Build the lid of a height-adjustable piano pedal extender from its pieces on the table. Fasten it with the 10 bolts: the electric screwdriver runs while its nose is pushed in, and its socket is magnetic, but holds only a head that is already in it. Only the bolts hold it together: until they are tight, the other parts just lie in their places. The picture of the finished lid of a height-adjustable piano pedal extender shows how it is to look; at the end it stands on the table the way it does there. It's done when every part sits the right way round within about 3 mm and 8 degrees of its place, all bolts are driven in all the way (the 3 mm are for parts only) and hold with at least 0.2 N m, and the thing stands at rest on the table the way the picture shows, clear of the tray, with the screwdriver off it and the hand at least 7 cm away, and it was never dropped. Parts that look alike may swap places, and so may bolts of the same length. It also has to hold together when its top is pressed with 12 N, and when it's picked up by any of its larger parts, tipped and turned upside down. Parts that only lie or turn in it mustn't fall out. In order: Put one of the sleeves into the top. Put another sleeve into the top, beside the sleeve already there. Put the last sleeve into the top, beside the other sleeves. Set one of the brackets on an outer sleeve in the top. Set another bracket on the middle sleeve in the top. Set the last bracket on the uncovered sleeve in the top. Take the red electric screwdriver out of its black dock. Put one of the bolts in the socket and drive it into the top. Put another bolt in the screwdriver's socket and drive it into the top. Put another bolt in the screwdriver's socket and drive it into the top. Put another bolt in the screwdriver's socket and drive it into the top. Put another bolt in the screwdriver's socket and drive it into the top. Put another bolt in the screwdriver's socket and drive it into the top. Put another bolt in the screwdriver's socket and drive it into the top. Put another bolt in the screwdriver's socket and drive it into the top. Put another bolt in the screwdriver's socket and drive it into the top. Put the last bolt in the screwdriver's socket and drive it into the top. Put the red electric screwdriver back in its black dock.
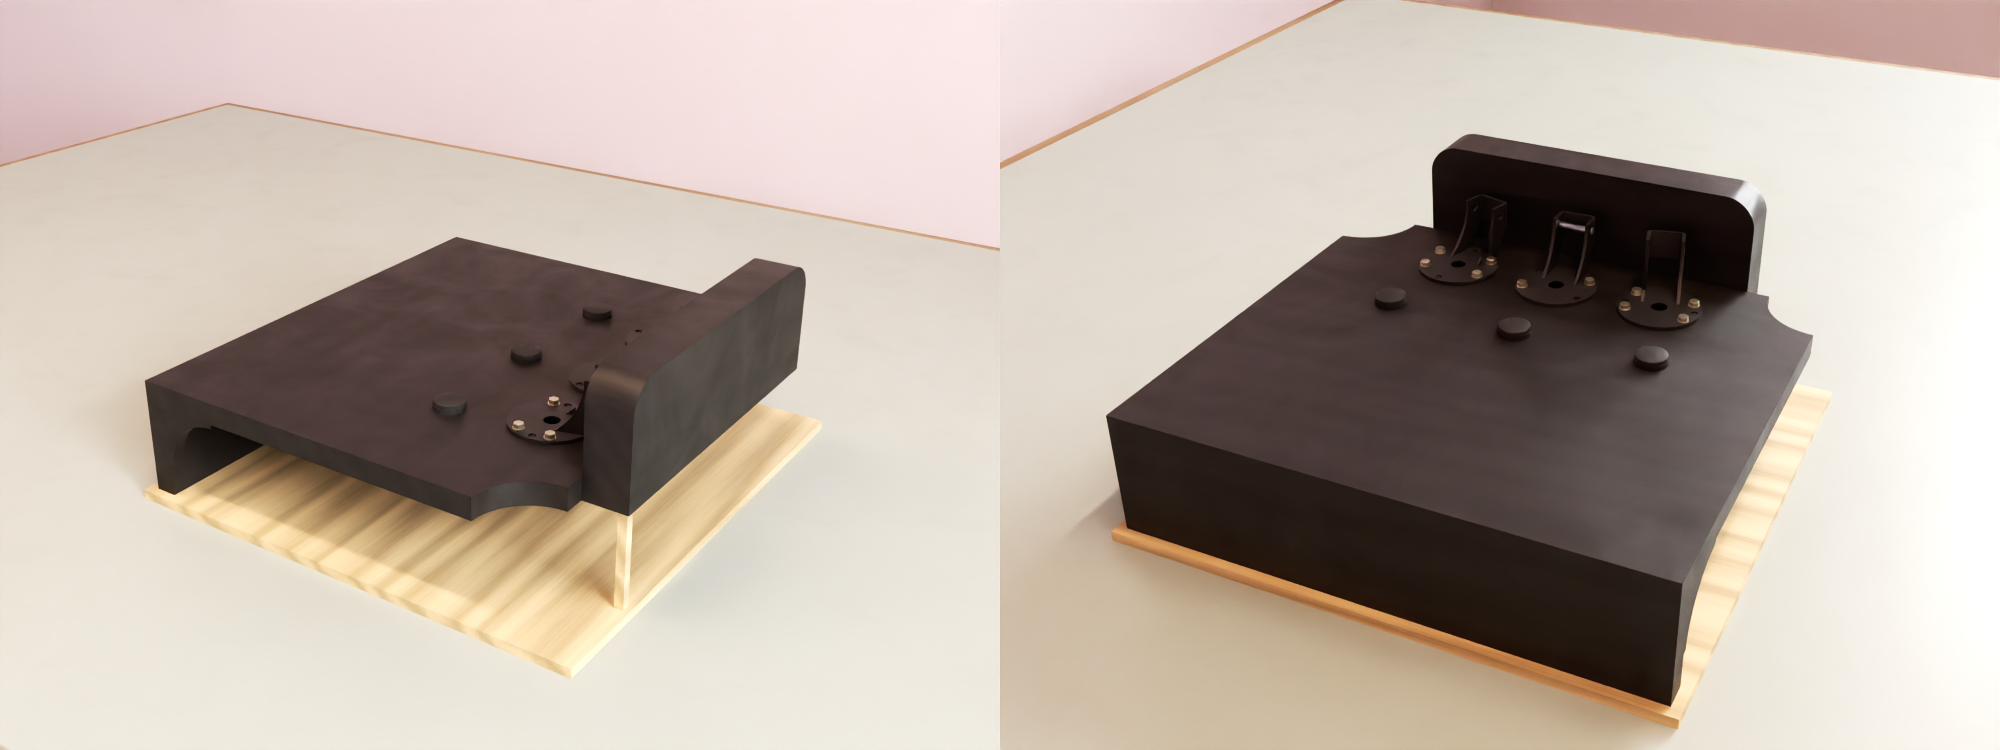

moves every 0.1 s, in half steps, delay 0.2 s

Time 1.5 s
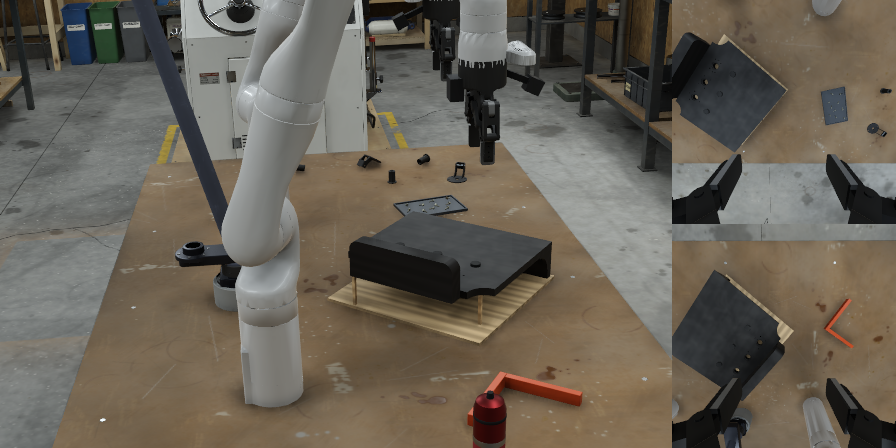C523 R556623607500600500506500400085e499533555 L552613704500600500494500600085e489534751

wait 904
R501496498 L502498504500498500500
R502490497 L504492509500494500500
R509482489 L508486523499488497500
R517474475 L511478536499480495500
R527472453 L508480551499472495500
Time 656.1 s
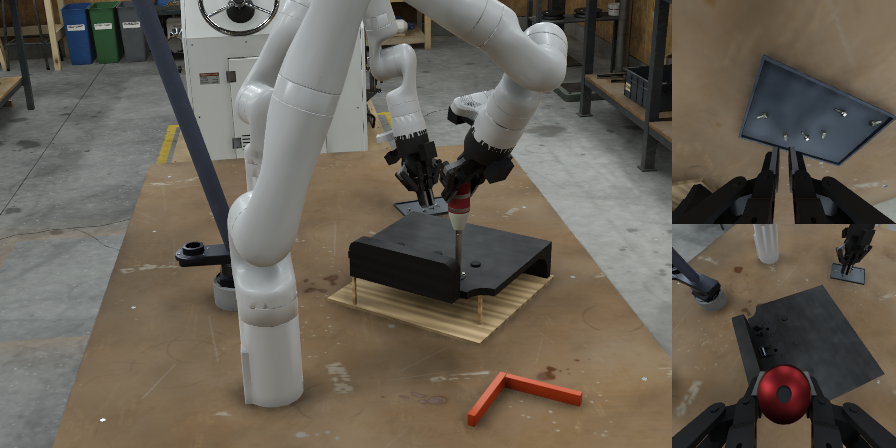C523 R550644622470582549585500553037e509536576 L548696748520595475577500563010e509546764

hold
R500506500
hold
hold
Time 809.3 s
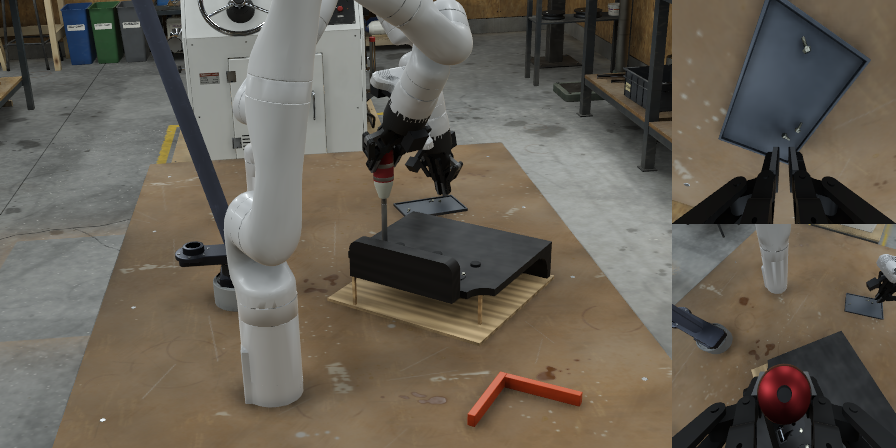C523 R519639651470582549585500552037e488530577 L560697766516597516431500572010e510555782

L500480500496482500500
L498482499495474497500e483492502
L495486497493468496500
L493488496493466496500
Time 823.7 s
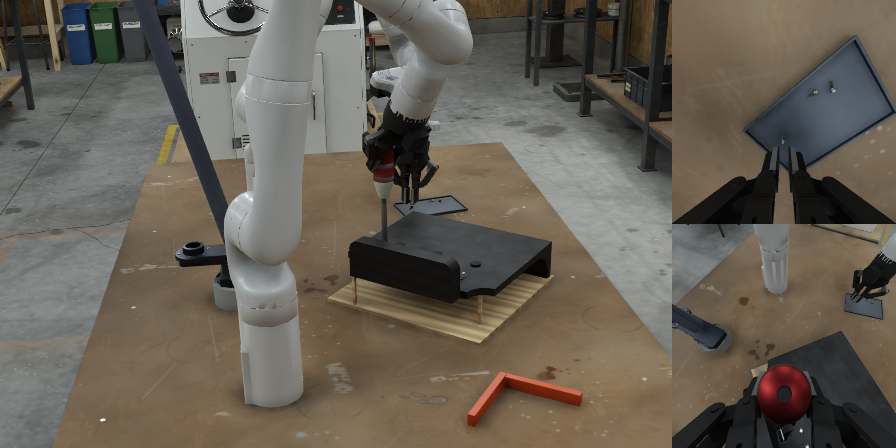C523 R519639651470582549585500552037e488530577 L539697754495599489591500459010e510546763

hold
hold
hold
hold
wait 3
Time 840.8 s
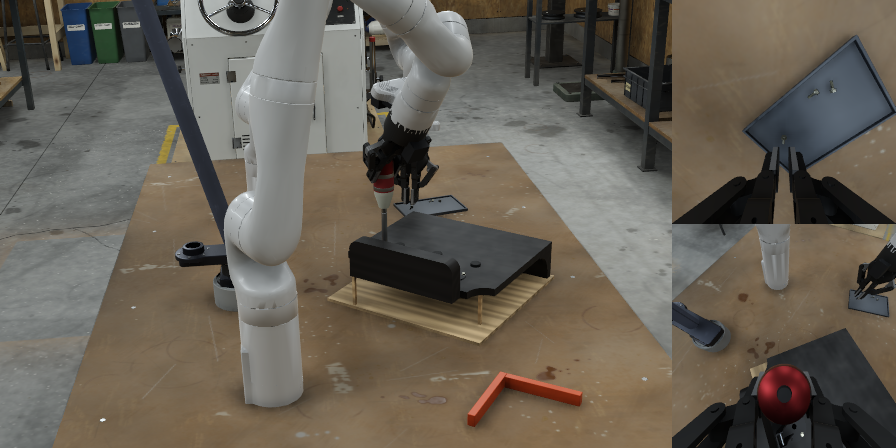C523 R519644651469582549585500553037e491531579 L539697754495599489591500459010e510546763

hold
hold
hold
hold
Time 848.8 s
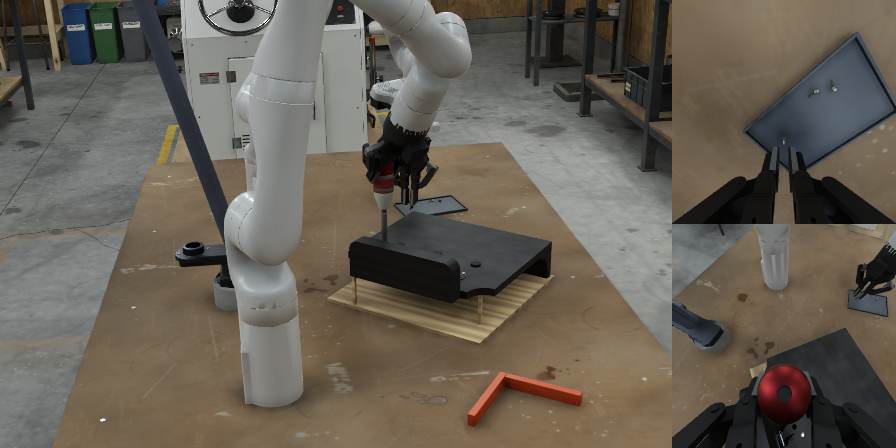C523 R519645651470582549585500552037e491531579 L539697754495599489590500457010e510546764

R498488496 L500510500500506500500
R498480499 L499508502
R500470500 L499508502
R503476499 L500506500
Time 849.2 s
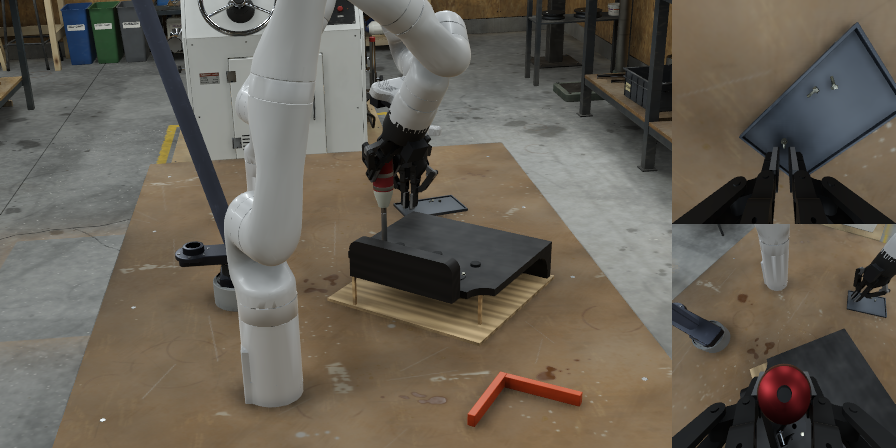C523 R519643651470582550585499552037e490531578 L539700753494599490588500452010e512548764

R500482500
R502488501 L501502498
R502490501
L500502500
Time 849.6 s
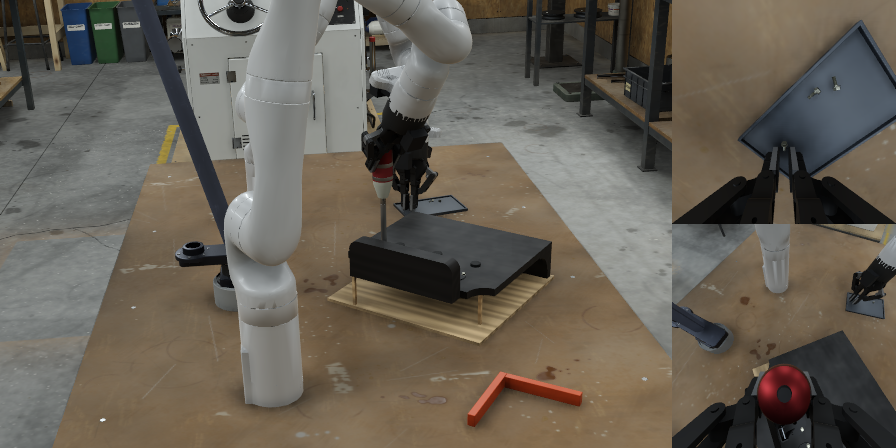C523 R519639651470582549585500552037e487530577 L539701753494599490588500452010e513549765

R500498500
L500502500500500500495
L500502500500500500495
L500502500500500500495
R500498500
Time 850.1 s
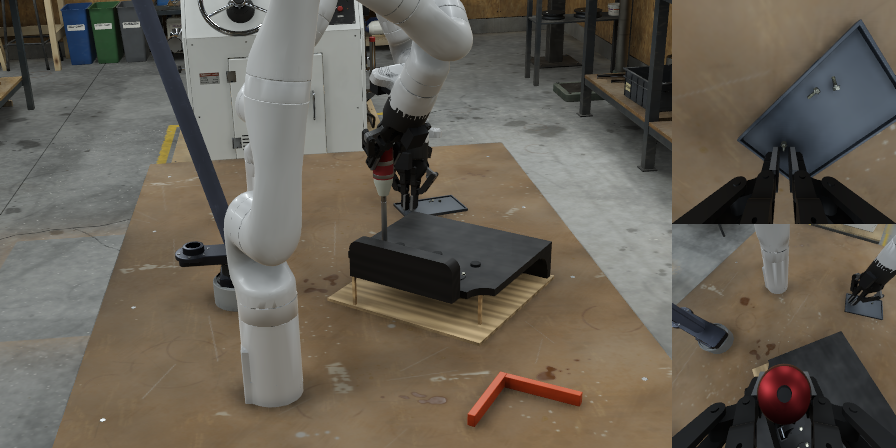C523 R519638651470582549585500553037e487530577 L539701753494599490588500452010e513549765

hold
hold
hold
hold
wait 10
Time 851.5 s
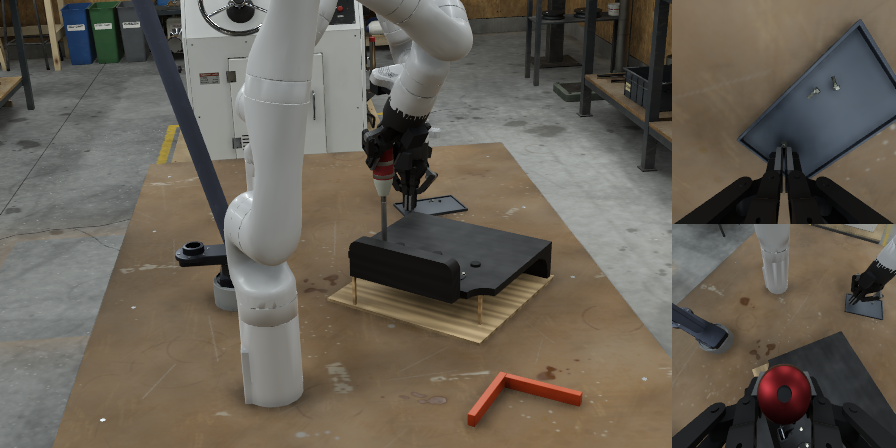C523 R519638651470582549585500553037e487530577 L539701753494599490588500452002e513549764

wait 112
R500496500 L500500500
R500490500 L500494500
R502478504502502501500 L500486500498504499500
R512464511502506504500 L503478502498510496500
R526456519508510507500 L503476499498516496500
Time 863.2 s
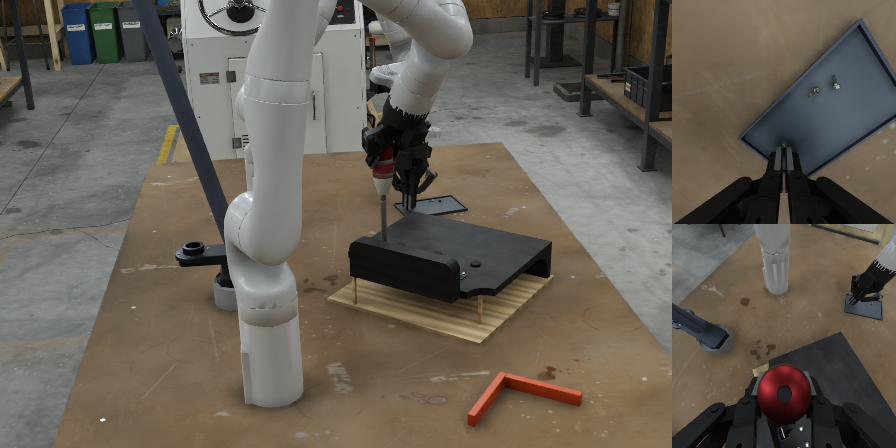C523 R519637651470582549585500552037e487530577 L539700753494599490588500452002e513548764

R542454531510514510500 L502478497497524494500
R557462542513518514500 L502480497494530490500
R571472552515520518500 L502484497494532490500
R579484559517522519500 L506486494494534490500
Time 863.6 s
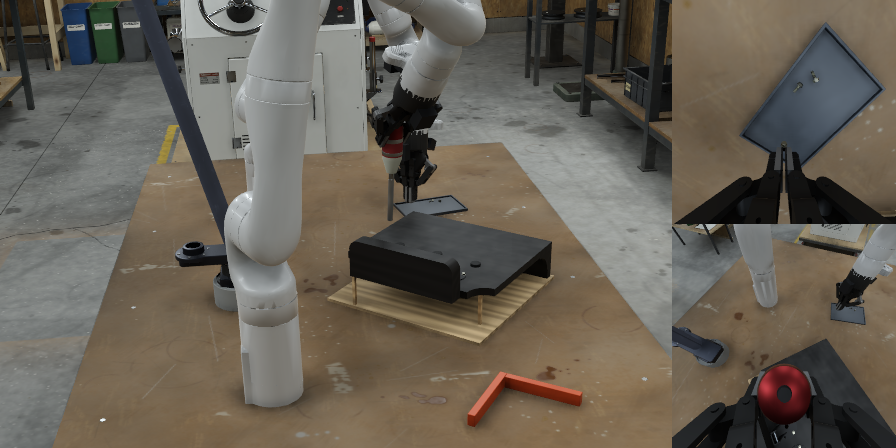C523 R526628656470577556589502545037e488530577 L539695753497599488580495440002e508546766

R579494563517522519500 L506488494494536490500
R576500564519522520500 L506488494495536488500
R577508567519522520500 L507488492495534488500
R577514567519522520500e576540536 L507488492495534488500
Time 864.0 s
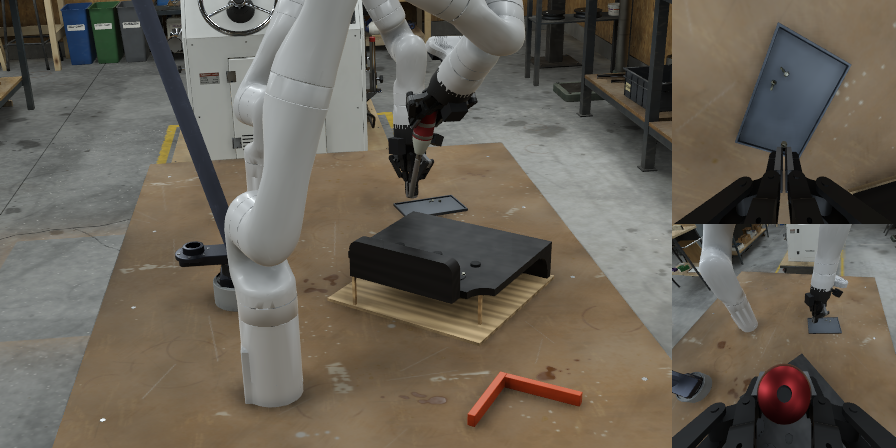C523 R542625669469566569594511531037e502534583 L540692752501599485561487422002e502545770

R575518566518520522500 L505488491495534488500
R572522567518518522500 L506490490496534486500
R570526567518518522500 L506490490496534486500
R563532571518518522500 L508492491498534487500e479508532
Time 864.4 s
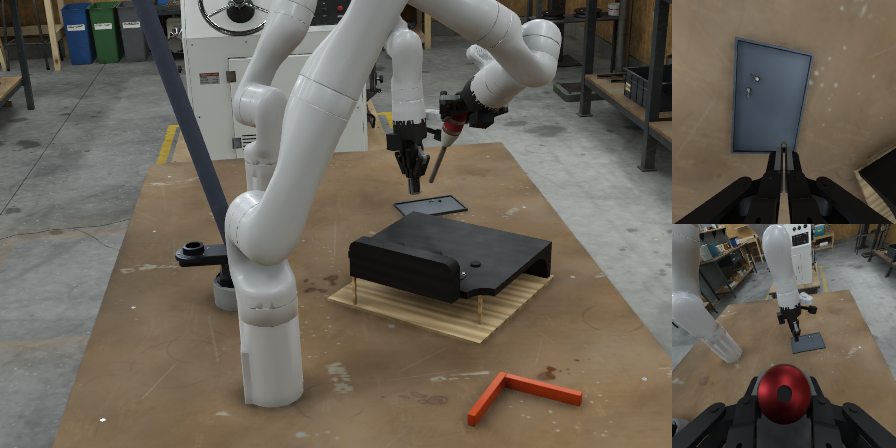C523 R558629683471552580595523520037e519543591 L542689750505598481537480409002e497544775

R556538571518516522500 L510492490498534487500
R546542565518514522500 L511492488498534487500
R531540559514512520500 L511490488499534486500
R516536548512510516500 L509490489499534486500
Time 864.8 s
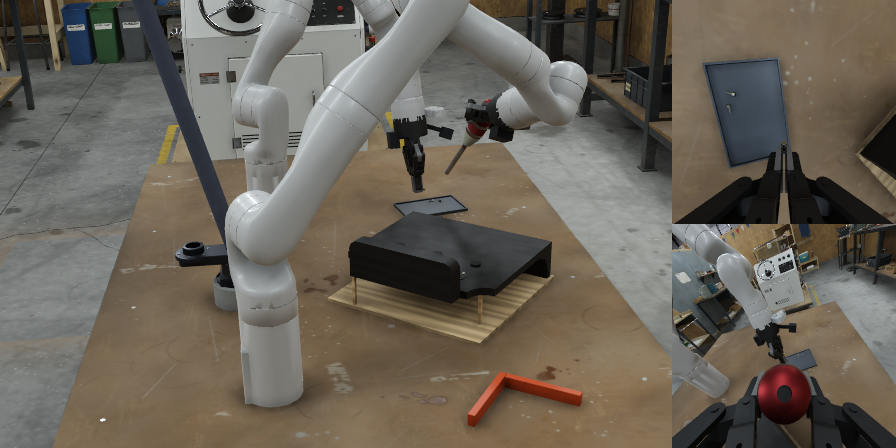C523 R572636698474537589592536512037e536556597 L543687748510597478511477403002e493546781

R500526537508506509500 L509492489499534486500
R491520525504504505500 L509492489499534486500
R487510515 L509490489500534484500
R491508508 L509490489500534484500
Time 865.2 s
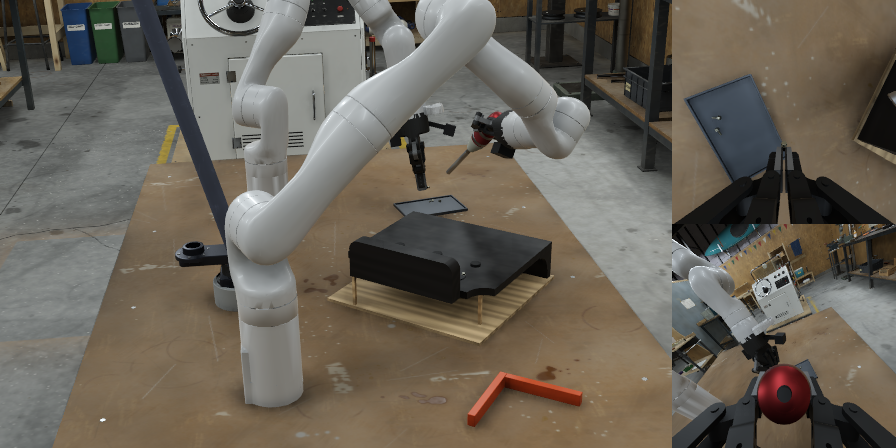C523 R575644707476528593589544510037e545568601 L546685745514596475483477404002e490547785

R496504502 L509492489500532484500
L509492489502532485500
L509492489503534483500
R500498500 L509492489503534483500
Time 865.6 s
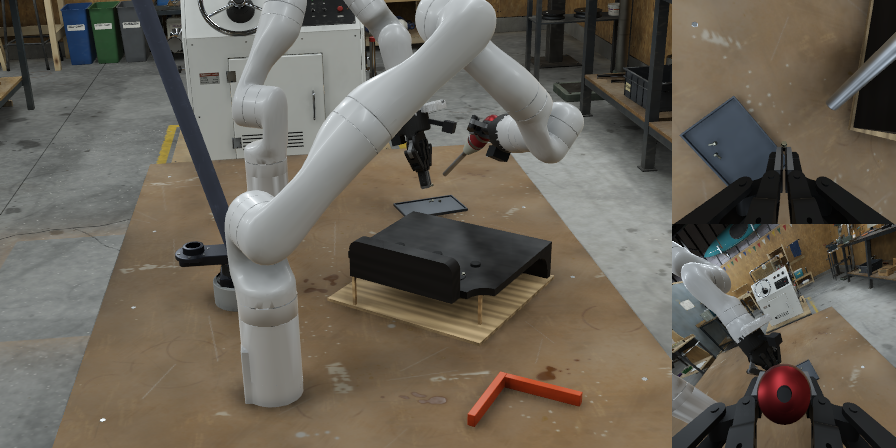C523 R574646709476528593589544509037e546568603 L547683743518594471458481411002e487549791

L508492491502532485500
R500498500 L509490489503532483500
L510490490503530483500
L509490489502528485500
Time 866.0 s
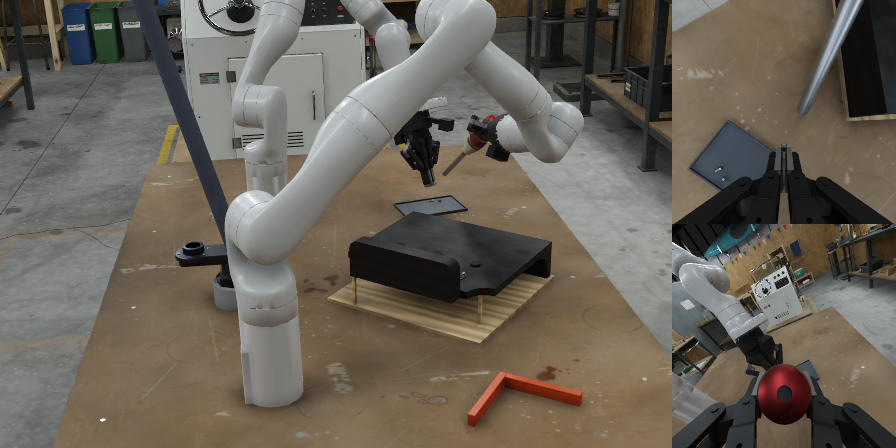C523 R573646709476528593589544509037e546569603 L549681741522592468435489425002e485552795

L508488491502522488500
L508486491502514492500
L505488491500508496500
L506492494
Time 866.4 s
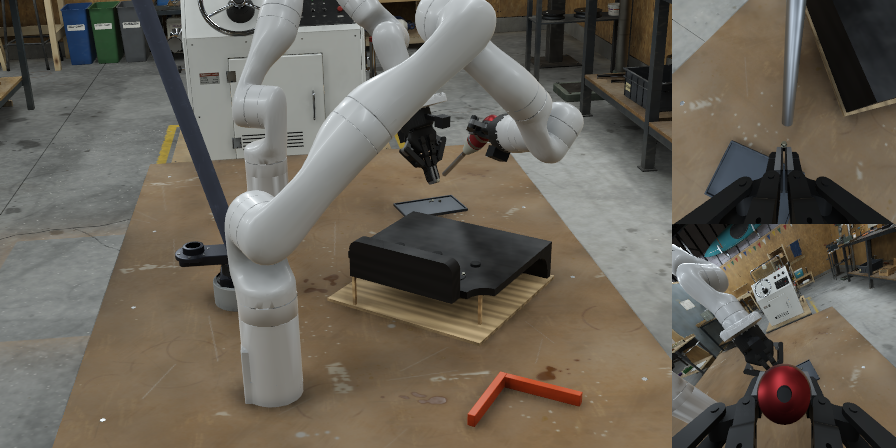C523 R573646709476528593589544509037e546569603 L551679738525590466421499438002e482555799

L504496498
hold
L500498500
hold
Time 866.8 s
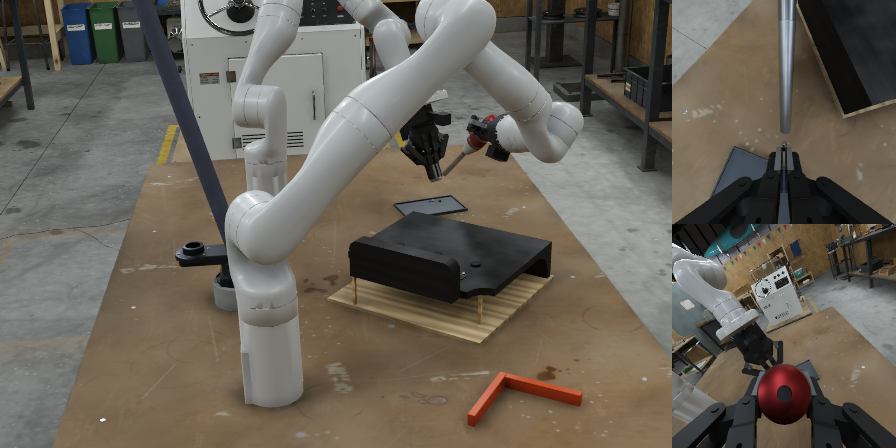C523 R573646709476528593589544509037e546569603 L552677737526590465420500440002e482555799

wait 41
L501500498
L501498498501500498500
L502498497
L502496497503498499500
L503496495503496499500
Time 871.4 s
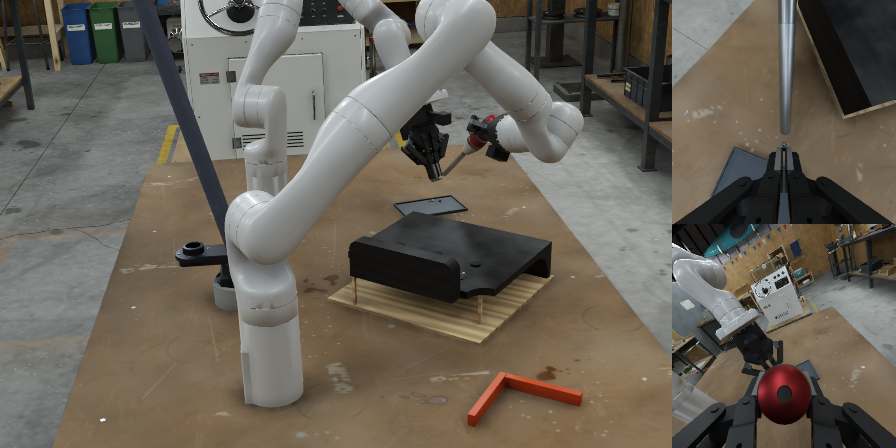C523 R573646709476528593589544509037e546568603 L552677737526590465420500440002e482554799

L503496495
L503496495502498497500
L503492495502498497500
L500494496501498498500
